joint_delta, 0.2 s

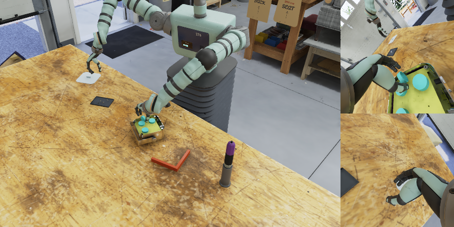R joints 29 116 -56 119 85 -50 121, 353 -509 114, 3 34 -94, 35 -88 -31, 40, tips 13 13 105, 20 66 105, 5 66 105. L joints 104 22 -128 65 3 50 57, 506 -40 76, -6 -16 -99, 24 96 -17, 44, tips 13 -11 105, 20 -67 105, 6 -67 105. Torso joints 228. Base. Camera 1424 748 1026, -65 -45 -61, -56 83 0

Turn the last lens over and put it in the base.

R500500500500501500500499t500500500i500500500m500500500 L494498501498500497498501t500500500i500500500m500500500 B500500500
